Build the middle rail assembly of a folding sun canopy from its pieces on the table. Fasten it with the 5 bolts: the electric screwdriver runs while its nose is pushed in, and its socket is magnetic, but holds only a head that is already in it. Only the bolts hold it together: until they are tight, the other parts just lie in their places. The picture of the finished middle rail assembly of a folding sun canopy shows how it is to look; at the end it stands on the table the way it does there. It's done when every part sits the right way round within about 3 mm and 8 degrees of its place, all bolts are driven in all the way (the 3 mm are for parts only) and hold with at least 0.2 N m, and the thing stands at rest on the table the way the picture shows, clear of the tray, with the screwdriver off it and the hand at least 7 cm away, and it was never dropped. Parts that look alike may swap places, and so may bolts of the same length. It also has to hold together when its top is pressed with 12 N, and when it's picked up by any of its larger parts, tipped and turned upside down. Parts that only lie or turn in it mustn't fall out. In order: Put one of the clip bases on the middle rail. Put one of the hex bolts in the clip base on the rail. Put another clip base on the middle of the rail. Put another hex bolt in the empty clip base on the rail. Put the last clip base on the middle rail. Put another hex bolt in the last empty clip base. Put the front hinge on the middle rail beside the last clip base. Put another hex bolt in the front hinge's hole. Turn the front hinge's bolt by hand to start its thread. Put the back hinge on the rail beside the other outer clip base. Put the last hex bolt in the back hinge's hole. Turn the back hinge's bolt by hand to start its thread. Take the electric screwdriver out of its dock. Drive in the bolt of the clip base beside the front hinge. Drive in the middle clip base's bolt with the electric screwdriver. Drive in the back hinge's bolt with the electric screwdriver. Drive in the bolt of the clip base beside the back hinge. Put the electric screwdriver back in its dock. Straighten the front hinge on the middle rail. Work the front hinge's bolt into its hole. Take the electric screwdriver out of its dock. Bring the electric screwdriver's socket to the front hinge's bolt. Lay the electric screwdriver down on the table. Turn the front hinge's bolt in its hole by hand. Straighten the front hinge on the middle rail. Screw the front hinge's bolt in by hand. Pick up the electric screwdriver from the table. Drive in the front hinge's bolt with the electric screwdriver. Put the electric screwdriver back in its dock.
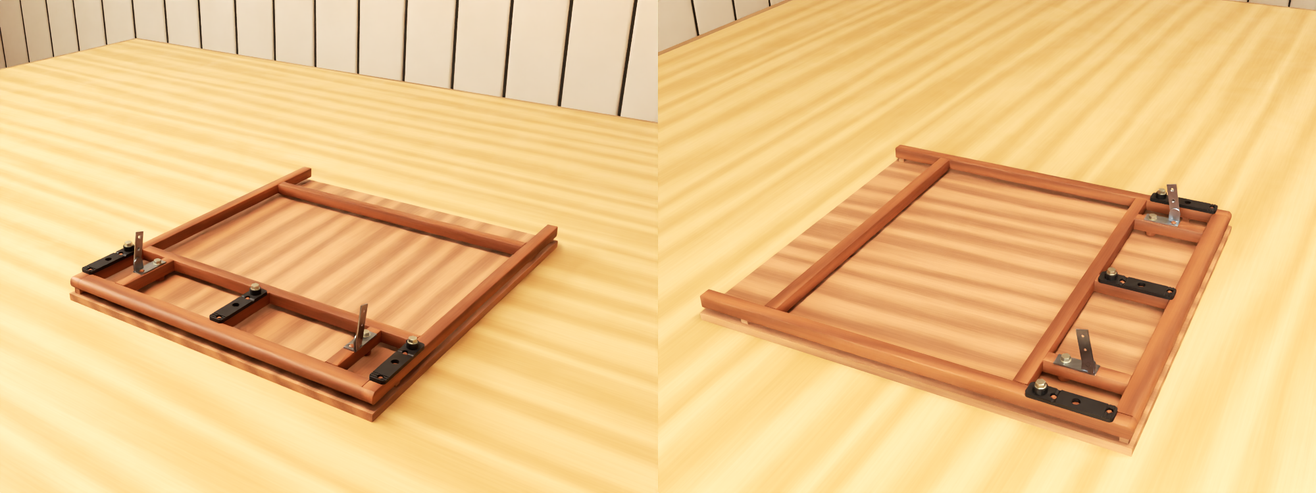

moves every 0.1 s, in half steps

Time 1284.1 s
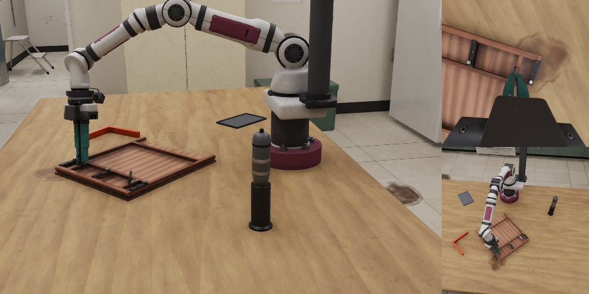C519 R410617566498598479411508545005

hold
R500524498500498500500
hold
R500524498502496500500
hold
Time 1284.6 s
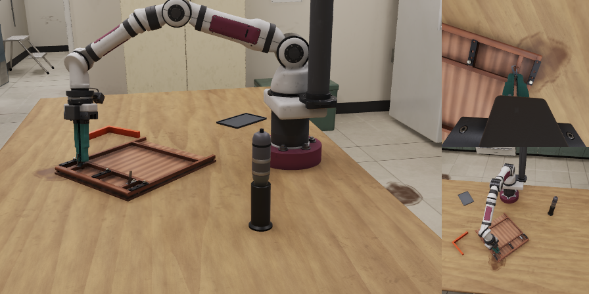C519 R410617566498598479411508544005

hold
hold
R500524498500496500500
hold
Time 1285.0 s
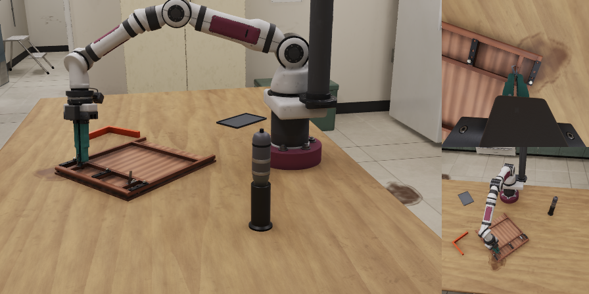C519 R410617566499598478410508542005

R500522498
R500522498502498502500
hold
R500522498502496500500
